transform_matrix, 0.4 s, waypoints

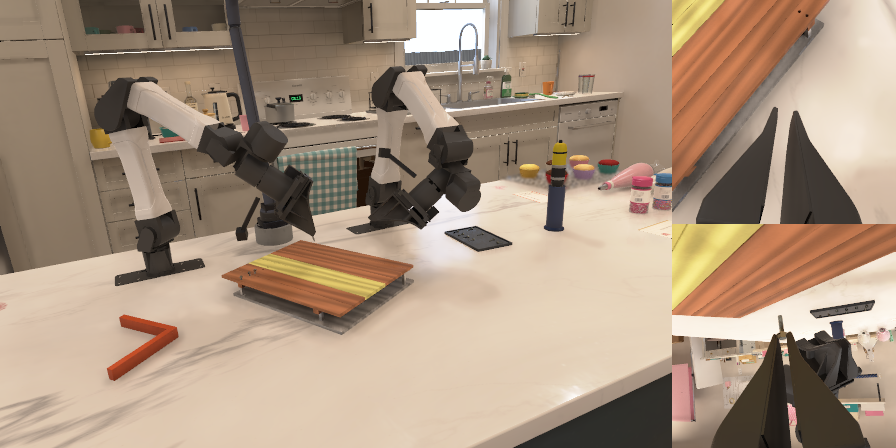R 287 0 105, 25 74 -63, -96 27 -6, 6. L 275 160 105, -24 -73 -64, -80 52 -29, 10. Camera 1169 -317 412, -88 38 -30, 41 91 -7
right matrix: -0.128 -0.960 0.247 0.287 -0.617 0.272 0.739 0.000 -0.777 -0.058 -0.627 0.105; gripper: 0.006
left matrix: -0.541 -0.805 -0.243 0.275 -0.445 0.520 -0.729 0.160 0.713 -0.287 -0.639 0.105; gripper: 0.010

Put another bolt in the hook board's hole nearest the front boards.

right matrix: -0.103 -0.984 0.146 0.280 -0.704 0.176 0.688 -0.078 -0.703 -0.032 -0.710 0.091; gripper: 0.004
left matrix: -0.828 -0.525 -0.196 0.262 -0.281 0.693 -0.664 0.193 0.484 -0.495 -0.721 0.091; gripper: 0.011
